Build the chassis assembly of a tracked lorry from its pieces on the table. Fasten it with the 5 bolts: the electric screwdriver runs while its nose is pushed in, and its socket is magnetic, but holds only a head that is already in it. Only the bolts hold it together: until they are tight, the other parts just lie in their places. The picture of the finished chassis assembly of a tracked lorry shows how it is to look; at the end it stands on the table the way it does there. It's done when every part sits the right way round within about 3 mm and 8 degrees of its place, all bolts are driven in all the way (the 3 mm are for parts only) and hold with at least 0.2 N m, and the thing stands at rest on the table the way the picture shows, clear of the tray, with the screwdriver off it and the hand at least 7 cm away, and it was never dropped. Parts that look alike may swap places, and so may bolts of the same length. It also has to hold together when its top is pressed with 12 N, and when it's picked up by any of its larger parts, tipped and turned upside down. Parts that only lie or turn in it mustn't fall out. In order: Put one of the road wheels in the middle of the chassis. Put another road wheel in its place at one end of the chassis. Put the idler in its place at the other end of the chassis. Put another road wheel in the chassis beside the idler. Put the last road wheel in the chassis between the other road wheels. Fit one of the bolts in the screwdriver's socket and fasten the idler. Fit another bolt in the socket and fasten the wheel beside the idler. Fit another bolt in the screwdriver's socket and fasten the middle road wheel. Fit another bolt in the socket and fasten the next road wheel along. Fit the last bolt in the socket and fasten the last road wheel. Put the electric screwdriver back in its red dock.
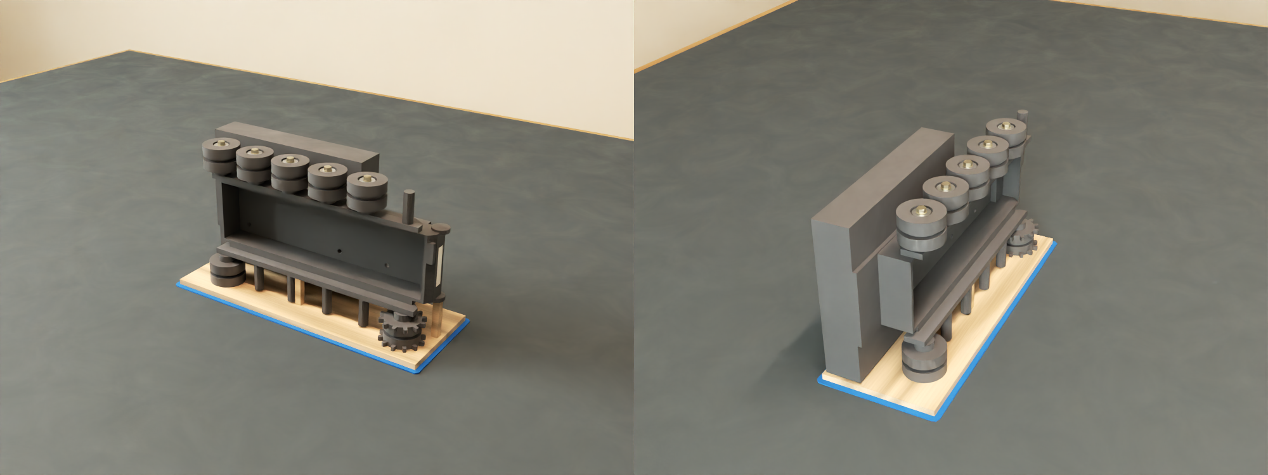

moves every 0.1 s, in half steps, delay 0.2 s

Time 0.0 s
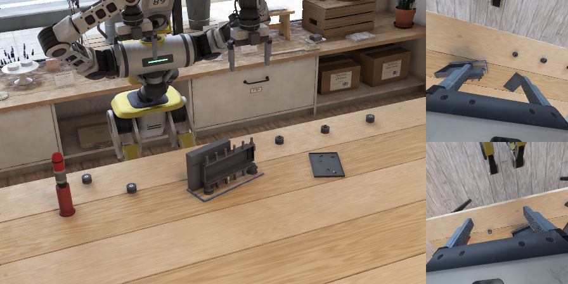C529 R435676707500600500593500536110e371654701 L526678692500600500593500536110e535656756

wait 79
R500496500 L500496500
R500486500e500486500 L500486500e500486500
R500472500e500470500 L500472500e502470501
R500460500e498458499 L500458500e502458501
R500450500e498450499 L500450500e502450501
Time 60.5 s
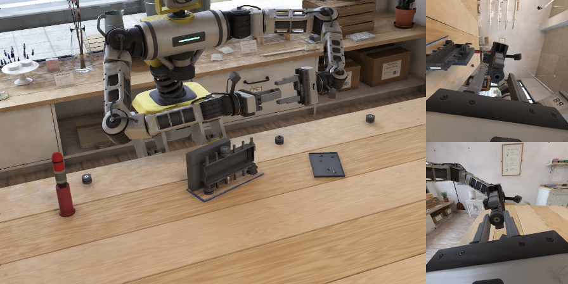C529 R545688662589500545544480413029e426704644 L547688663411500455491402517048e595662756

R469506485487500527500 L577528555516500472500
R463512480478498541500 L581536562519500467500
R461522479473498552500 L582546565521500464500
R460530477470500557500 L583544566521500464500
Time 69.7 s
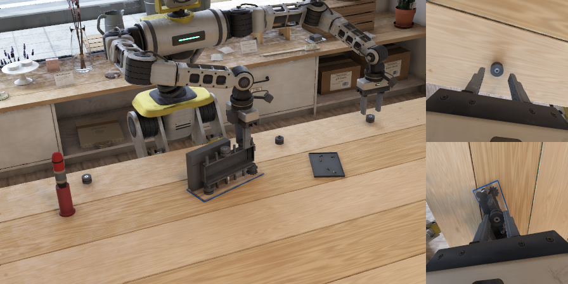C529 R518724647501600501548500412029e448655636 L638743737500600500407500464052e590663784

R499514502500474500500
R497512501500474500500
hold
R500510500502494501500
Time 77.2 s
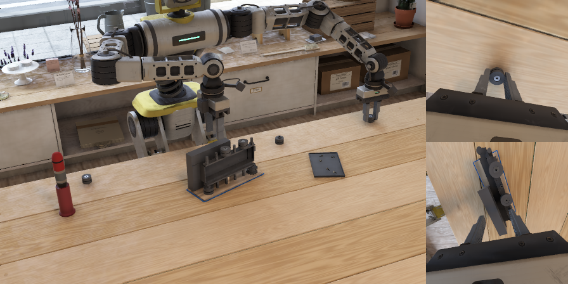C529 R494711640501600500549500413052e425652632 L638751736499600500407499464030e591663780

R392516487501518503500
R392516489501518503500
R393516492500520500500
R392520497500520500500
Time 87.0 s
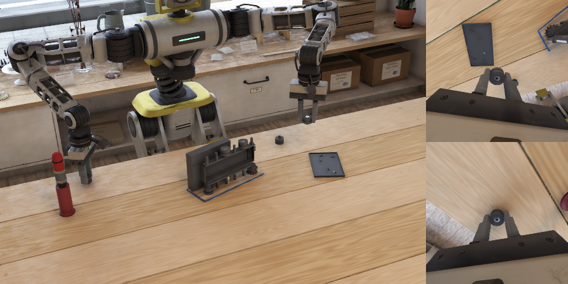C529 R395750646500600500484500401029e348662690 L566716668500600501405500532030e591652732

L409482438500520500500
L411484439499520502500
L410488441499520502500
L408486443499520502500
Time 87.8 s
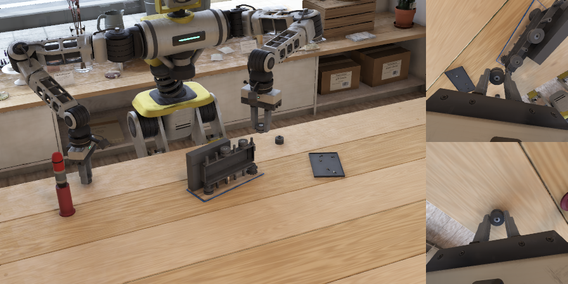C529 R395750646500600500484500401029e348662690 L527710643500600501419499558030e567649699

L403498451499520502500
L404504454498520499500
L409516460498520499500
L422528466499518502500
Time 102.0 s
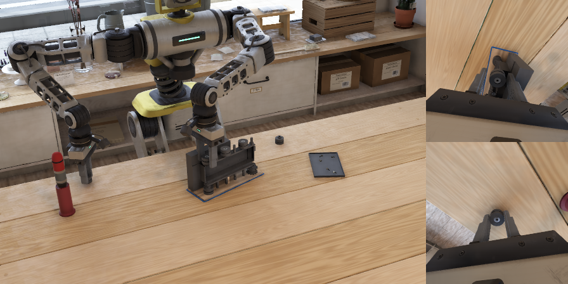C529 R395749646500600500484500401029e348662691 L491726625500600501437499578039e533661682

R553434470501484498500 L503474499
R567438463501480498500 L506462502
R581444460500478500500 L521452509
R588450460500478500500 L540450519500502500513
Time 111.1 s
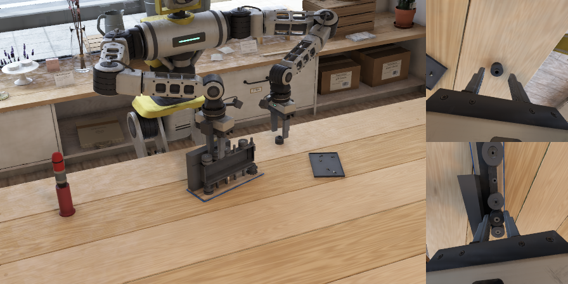C529 R498723631501600501573500431029e426660631 L552745703500600501449500586052e595665755

R500512500500528500500
R499514502500530500500
R499516502500530500500
R497518501502528501500
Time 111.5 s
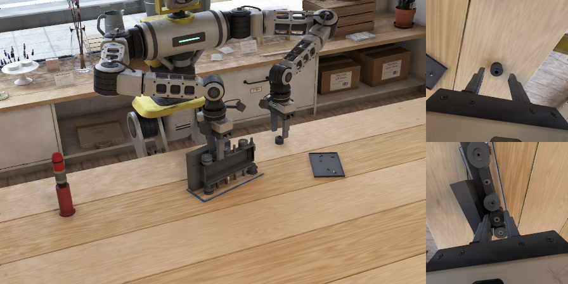C529 R498724631501600500557499418029e426660631 L552745703500600500449500586052e595665755

R497518501502512501500
R498518499502492501500
R498516499500478500500
R500514500500472500500
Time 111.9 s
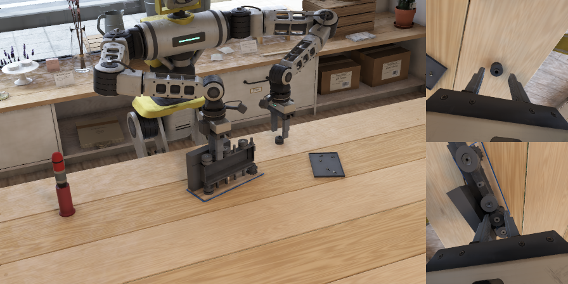C529 R498724631501600500550500413029e426660631 L552745703500600500449500586052e595665755

R500514500502478501500
R500512500
hold
hold
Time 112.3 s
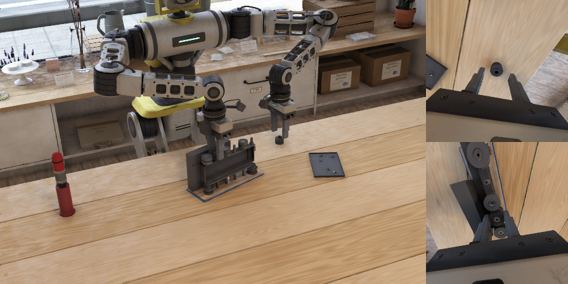C529 R498724631501600500562500421029e426660631 L552745703500600500449500586052e595665755

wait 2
Re494542501
hold
R498512499500500500500
hold
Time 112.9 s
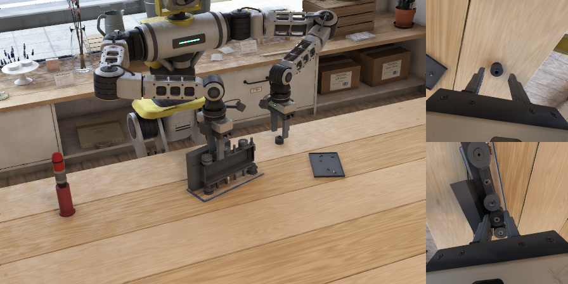C529 R498724631501600500562500421029e426663631 L552745703500600501449500586052e595666755

hold
hold
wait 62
R498510499500500500515 L499504497
R498510499500500500510 L499510497
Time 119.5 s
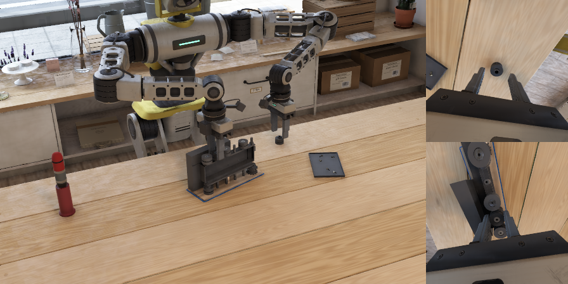C529 R498724631501600500562500422029e425665631 L552745703500600500449500586052e595667755

R500506500 L499520497
R499496502 L500528500
R500484500500500500500 L500530500
R500472500 L500522500
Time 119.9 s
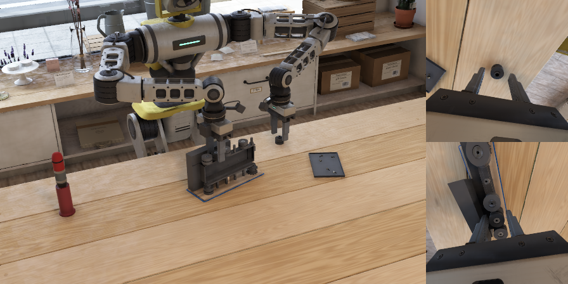C529 R498724631501600500562500422039e425665631 L552749702500600501449500586052e595668754

R500466500 L500514500500500500460
R502468501 L502506501500498500460
R500480500 L500502500500500500460
R500492500 L500500500500500500490
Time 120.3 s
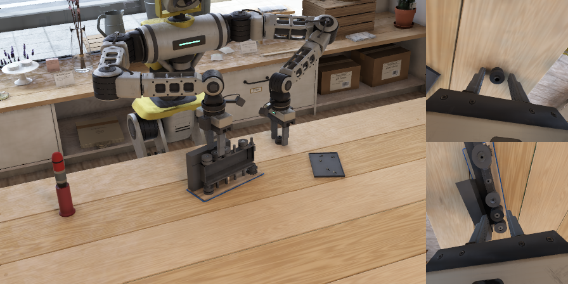C529 R498718631501600500562500422039e425662631 L552752703500600501448499586029e595670753

L500500500500500500490
L500500500500500500490
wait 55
R503492502503500495500 L500492500499498502500
R508484505507500486515 L499482497498496503500
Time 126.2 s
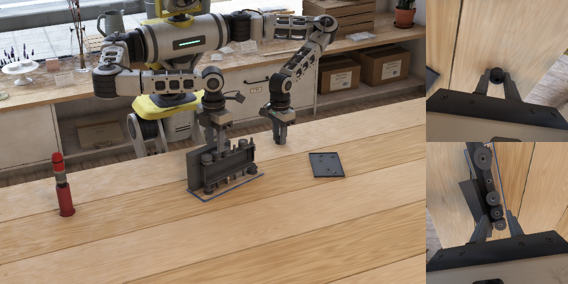C529 R498717631501600500562500422039e425661631 L552752702500600501449499586029e595670753

R517472511513500473500 L497462491494488513500
R524460518519500464500 L493442481490478527500
R534456525523500458500 L493430471487466542500
R541458529523500453500 L492424461486458551500
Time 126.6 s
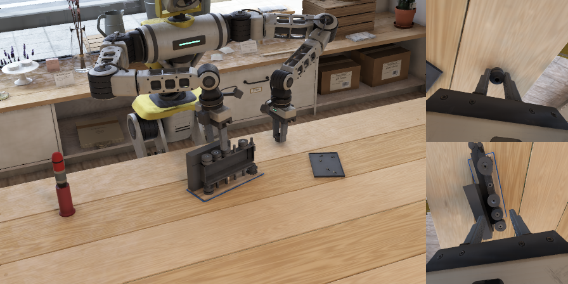C529 R500712632515599507562496421054e419663631 L551746701493600497443498582029e595667760

R545462534525500452500 L491420451487456556500
R546462535525500452500 L491418444491456561500
R548464536525500452500 L492420442494458563500
R548466536525500454500 L491420441499462564500
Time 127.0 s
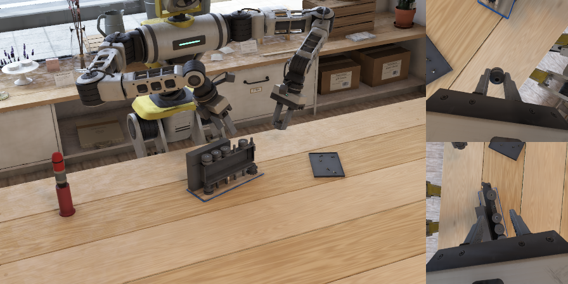C529 R508704638543588522560490420054e413667632 L550732694464592483426483565029e594666769

R549468534525500454500 L491420441502466566500
R551470536525500452500 L491422441506468568500
R551472536525500452500 L489424440510472569500e504502472
R549472534525500452500 L486422441512478570500
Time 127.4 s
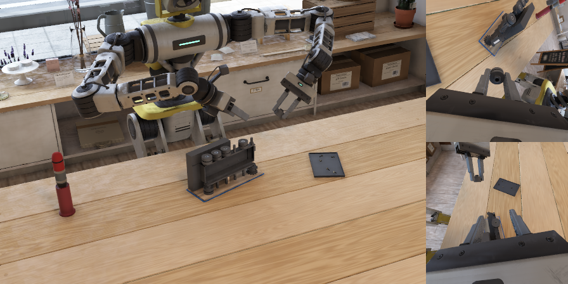C529 R520696647572559537555484418054e410680634 L548712679430563466429443541029e594666769

R549474532525500452500 L482424440512482573500
R549478532523500453500 L476428441513486571500
R548480529519500460500 L473442449513490561500
R546484528516500468500 L473458461510494550500e501516462
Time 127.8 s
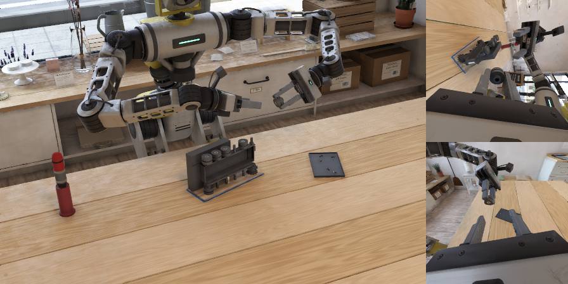C529 R530690654587523544548481415054e413696639 L545696666413525457462411524029e595669760

R541490525510500480500e540540516 L480476475506498530500
R534496517505500492500 L490490489503500514500
R523498513
R512504508
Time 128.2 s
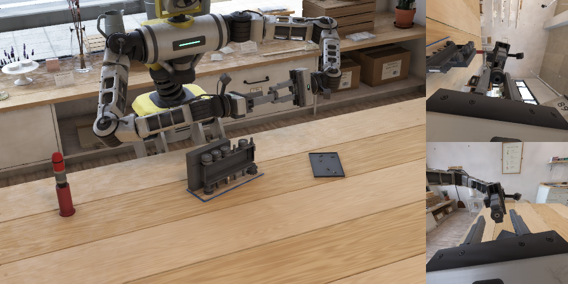C529 R540687659589500545544480413054e422705643 L540688659411501455490402517029e595671754

R505500503
R500500500500500500460
R500500500500500500460
R500500500500500500464
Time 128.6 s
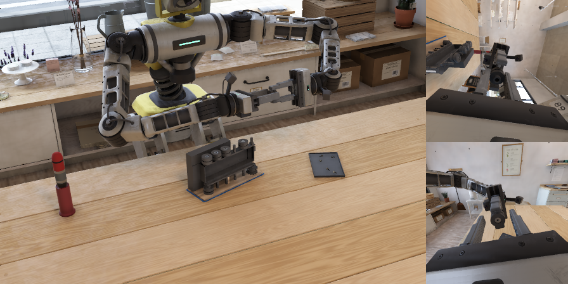C529 R542687661589500545544480413051e423705643 L540688659411500455491402517029e595671754

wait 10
R500500500
hold
hold
hold
hold
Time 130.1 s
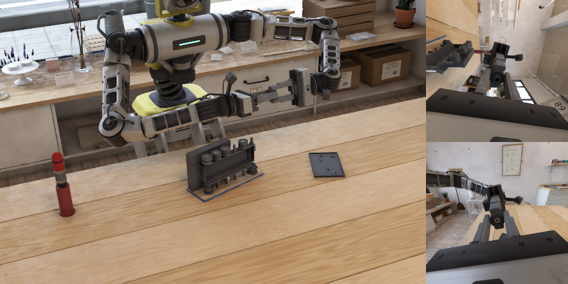C529 R542687660589500545544480413029e424705643 L540688659411500455491402517029e595671754

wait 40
L500500500500500500519
hold
hold
hold
hold
L502500501
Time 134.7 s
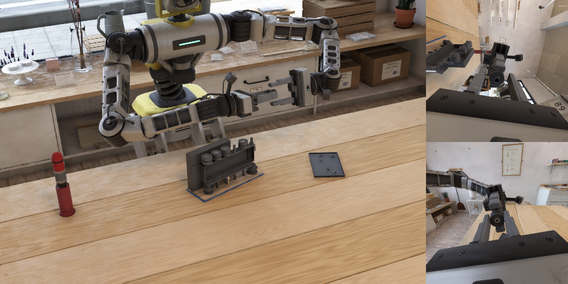C529 R542687661589500545545480413029e424705643 L540688659411500455491402517048e595671754

L507500504
R497500498 L524504511502500497500
R492500497499500502500 L542508520504500491461
R484502492495500508500 L554524523513500477500
R473504487489500521500 L561544523522500462500
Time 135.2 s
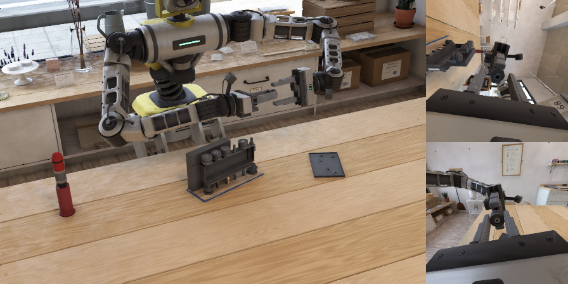C529 R541688660589500545544480413029e423705643 L545689661411504455488402516046e595670757

R463508480481500536500 L563564520529498452500
R457514474475500548500 L561578516532498447500
R454524472471500555500 L557586511534498444500
R455530470469500559500 L554588509534498444500
